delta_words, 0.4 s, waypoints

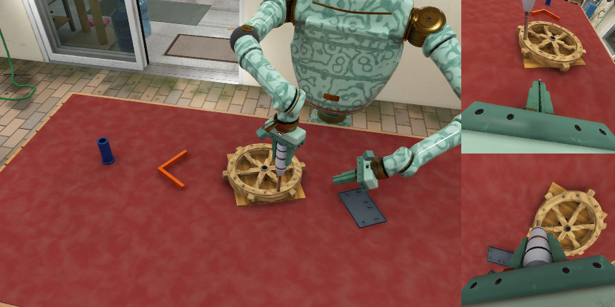R 146 796 839, 0 100 -1, -74 1 68, 37. L 338 915 860, -80 56 20, 22 -2 97, 2. Base. Camera 985, -1 68 73, 100 1 0

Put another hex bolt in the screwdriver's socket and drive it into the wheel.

R down 5 away 1 tipaway 0 close 10 L right 5 down 14 away 41 tipaway 6 cw 24 tipleft 15 close 1 B500501500
